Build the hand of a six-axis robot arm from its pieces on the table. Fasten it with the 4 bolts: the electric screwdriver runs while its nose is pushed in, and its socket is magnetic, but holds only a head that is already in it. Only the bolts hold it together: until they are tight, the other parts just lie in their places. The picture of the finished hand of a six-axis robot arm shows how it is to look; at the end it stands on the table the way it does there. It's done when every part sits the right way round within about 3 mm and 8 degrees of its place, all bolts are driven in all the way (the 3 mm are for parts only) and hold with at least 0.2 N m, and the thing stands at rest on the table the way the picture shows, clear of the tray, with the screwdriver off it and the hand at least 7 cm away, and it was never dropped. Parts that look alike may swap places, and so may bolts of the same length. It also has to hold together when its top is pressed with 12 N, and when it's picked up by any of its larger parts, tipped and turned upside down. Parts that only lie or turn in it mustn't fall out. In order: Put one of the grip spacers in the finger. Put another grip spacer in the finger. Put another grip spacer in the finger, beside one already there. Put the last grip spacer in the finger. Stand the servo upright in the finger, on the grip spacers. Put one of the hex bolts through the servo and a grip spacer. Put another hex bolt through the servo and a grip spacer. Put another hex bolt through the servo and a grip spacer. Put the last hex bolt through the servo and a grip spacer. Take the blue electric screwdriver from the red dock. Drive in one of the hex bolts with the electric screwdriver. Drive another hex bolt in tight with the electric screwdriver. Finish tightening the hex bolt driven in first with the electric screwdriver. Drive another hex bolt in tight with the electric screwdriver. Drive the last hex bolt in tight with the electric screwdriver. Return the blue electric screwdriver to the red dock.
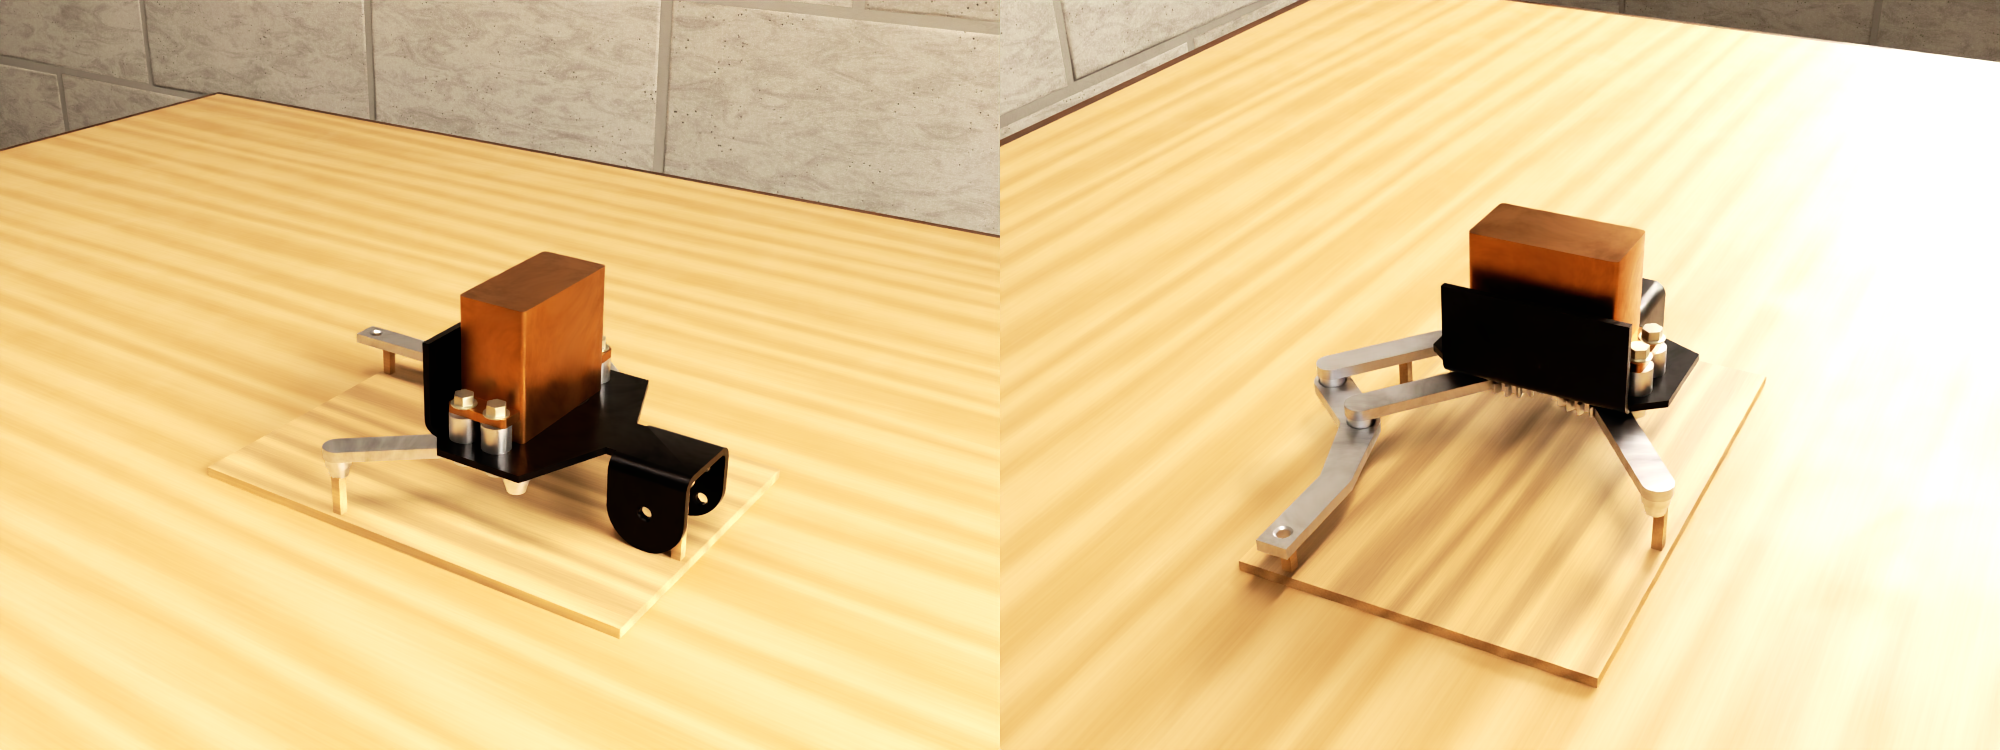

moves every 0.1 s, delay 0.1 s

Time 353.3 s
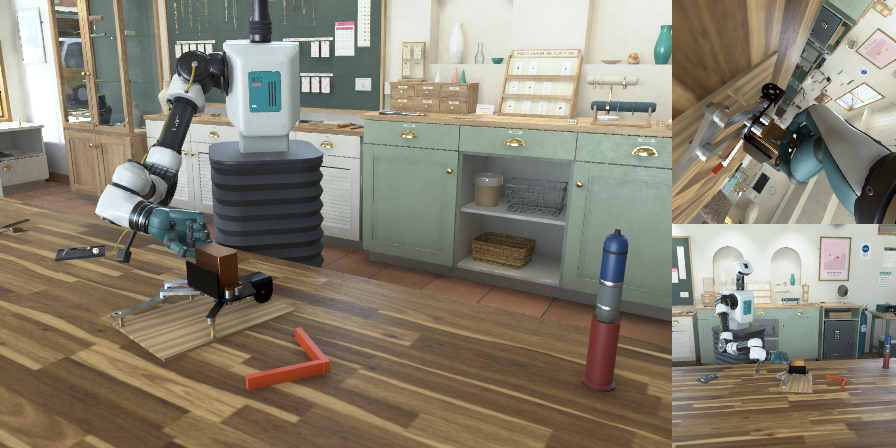C515 R437588520556521420578519559000t518539606i519554607m506545563r490543556l478541551e386574622

hold
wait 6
Ri501495496
hold
hold
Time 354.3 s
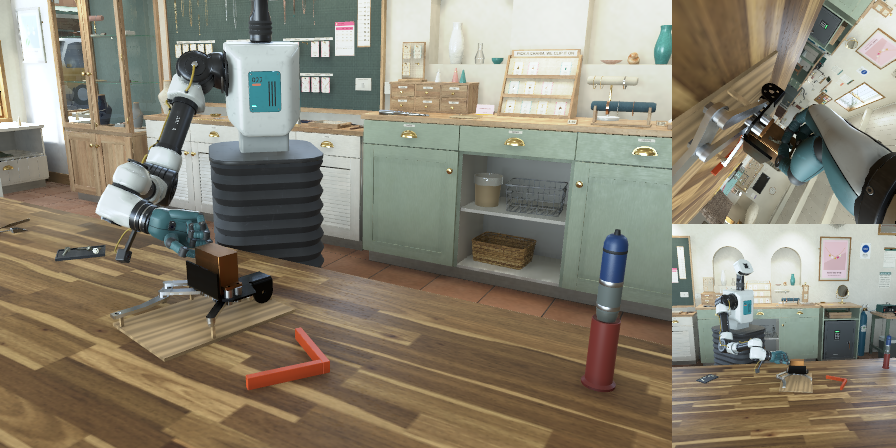C515 R437588520556521420578519559000t518539606i519554607m506545563r490543556l478541551e386574622

hold
Ri501495497
hold
hold
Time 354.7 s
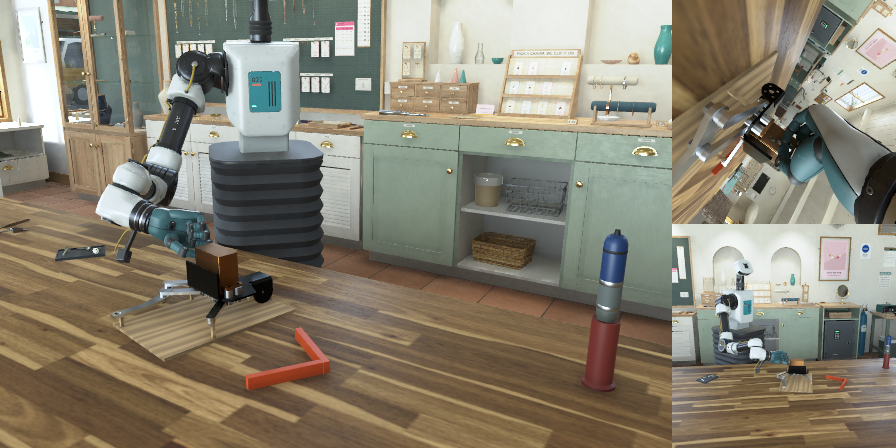C515 R437588520556521420578519559000t518539606i519554607m506545563r490543556l478541551e386574622

hold
hold
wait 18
R500499502499499501500
R500501502498498503500
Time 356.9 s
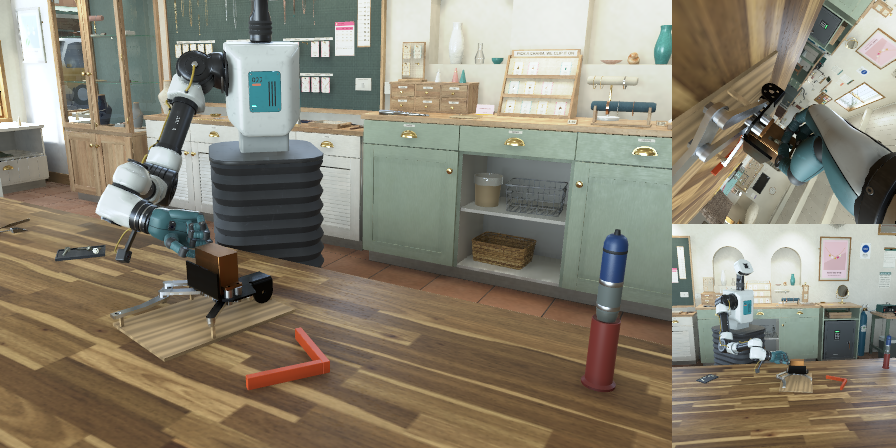C515 R437589520556521420578520560000t518539606i519554607m506545563r490543556l478541551e386574622

R500503502498499503500
R501502501
R501502501499500500500
R500501501
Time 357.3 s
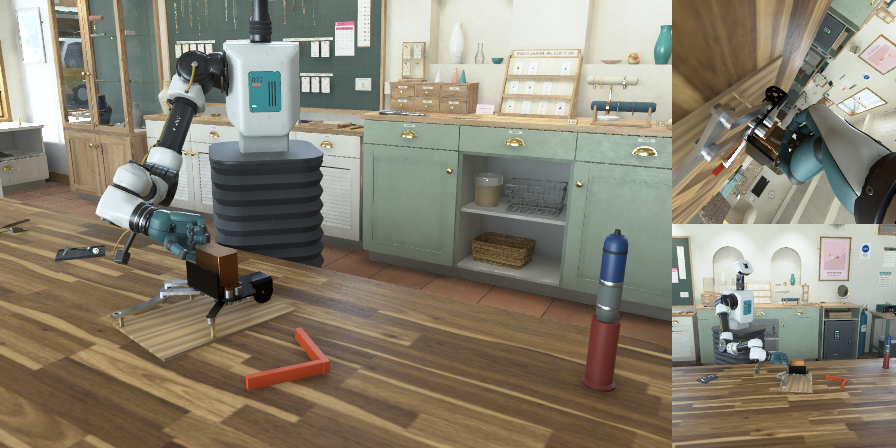C515 R437590520556520420577523560000t518539606i519554607m506545563r490543556l478541551e386574622

hold
R500500501
R501499501
R502499502
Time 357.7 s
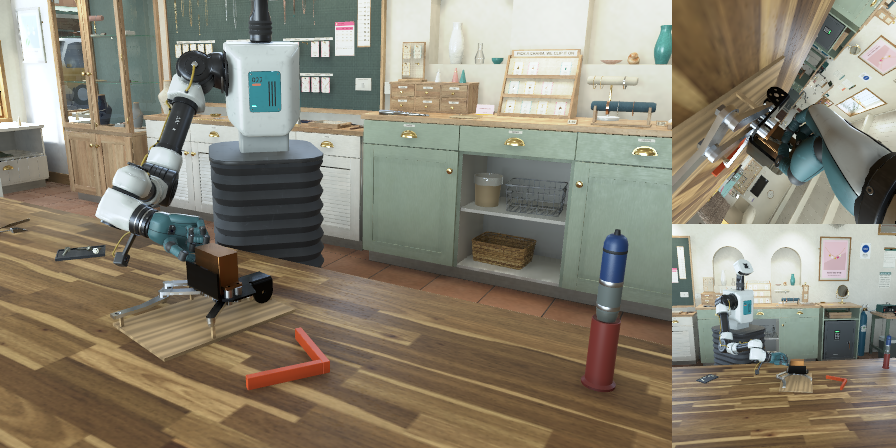C515 R436591520556520420577523560000t518539605i519554607m506545563r490543556l478541551e386575622

R503499502
R503499503l500501500
hold
R502498503
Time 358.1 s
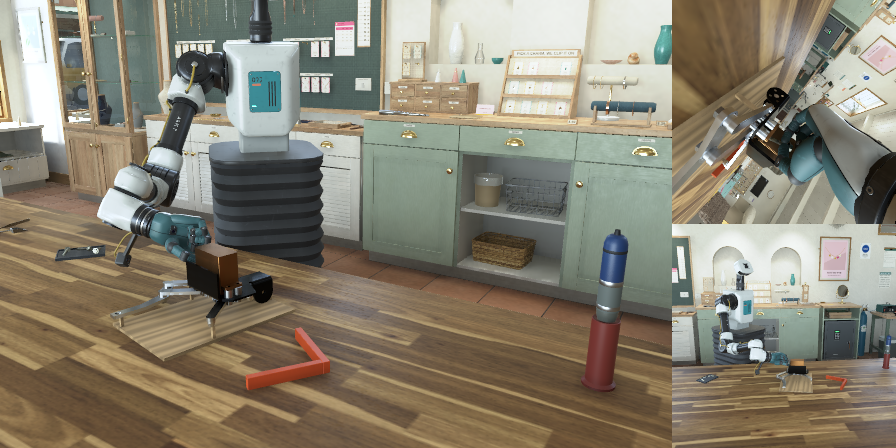C515 R437591520556520420577523560000t518539606i519554607m506545563r490543556l478542551e387575623

R503498503
Rt500505498
R502498503
hold
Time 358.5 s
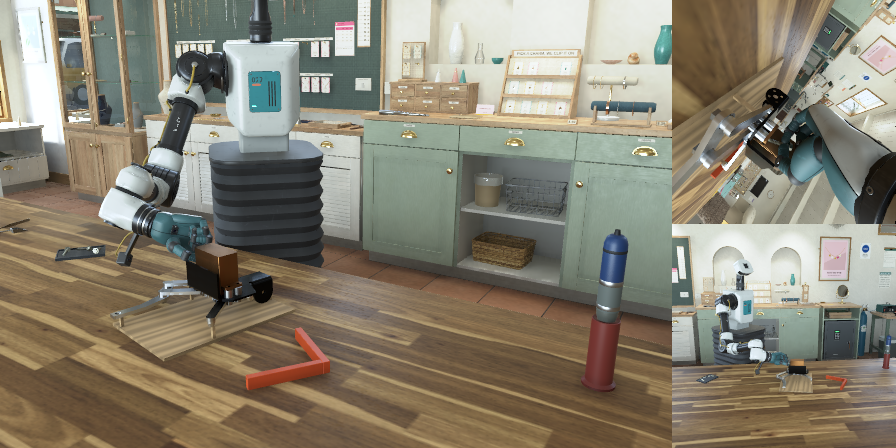C515 R438591521556520420577523560000t517539606i519554607m506545563r490543556l478542551e387575623

R500498502501500499500t501505498
R500498500502500498500
R499499499503500497500
R499499500504500496500
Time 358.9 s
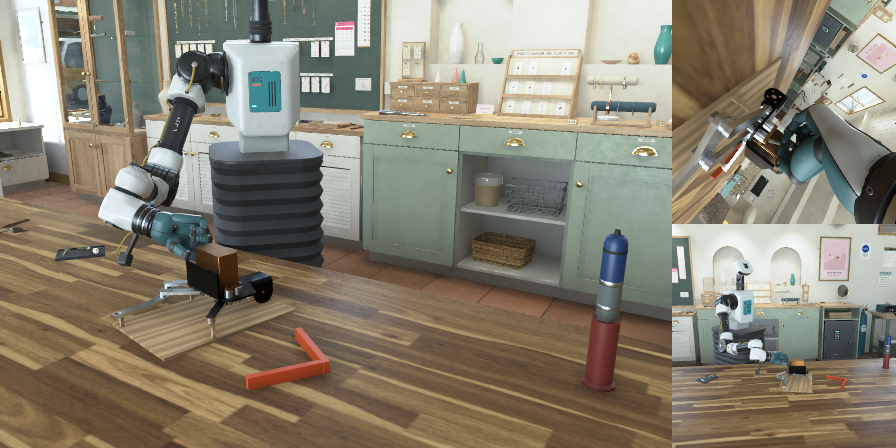C515 R438591521557521421577519560000t517539606i519554607m506545563r490543556l478542551e387575623

R498499500504500496500
R499498500503500497500
R499498500502500498500
hold
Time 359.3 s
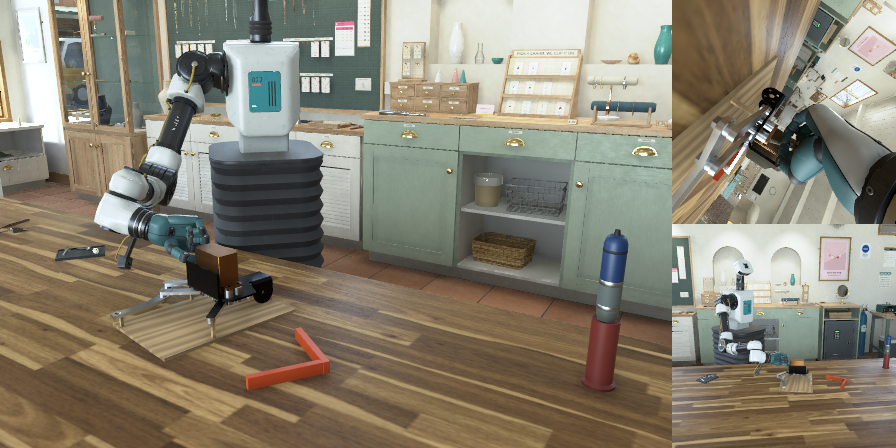C515 R437591520558522422578513561000t517539606i519554607m506545563r490543556l478542551e386574622

hold
hold
hold
hold
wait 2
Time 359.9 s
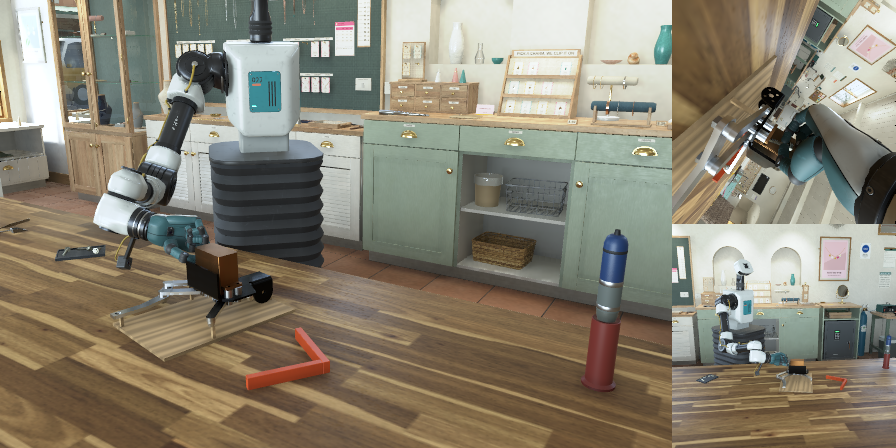C515 R437591520558522422578512561000t518539606i519554607m506545563r490543556l478542551e386574622

Rt501505497
R500498500501500499500
R499498499503500498500
R499499498503500497500
